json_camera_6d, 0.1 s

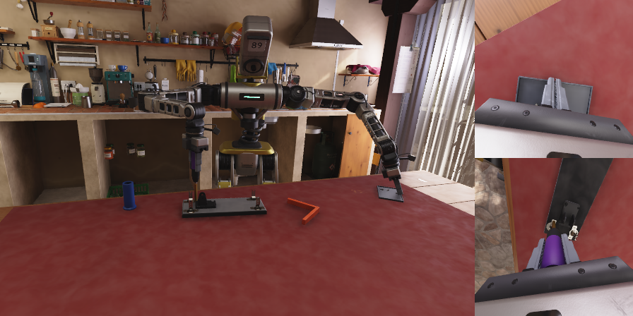R -157 34 1099, -3 96 29, 61 24 -75, 30. L 721 149 1302, 34 94 10, -43 25 -87, 2. Base. Camera 1274, 3 -96 -29
{"right": {"position": [-0.157, 0.034, 1.099], "rotation": [0.788, -0.157, 0.595, 0.615, 0.242, -0.751], "gripper": 0.030}, "left": {"position": [0.721, 0.149, 1.302], "rotation": [0.836, -0.254, -0.487, -0.431, 0.245, -0.868], "gripper": 0.002}, "base": [0.000, 0.000, 0.000]}

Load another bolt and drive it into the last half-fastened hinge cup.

{"right": {"position": [-0.159, 0.040, 1.102], "rotation": [0.788, -0.157, 0.595, 0.614, 0.243, -0.751], "gripper": 0.000}, "left": {"position": [0.720, 0.151, 1.302], "rotation": [0.837, -0.251, -0.486, -0.432, 0.244, -0.869], "gripper": 0.000}, "base": [0.000, 0.000, 0.000]}
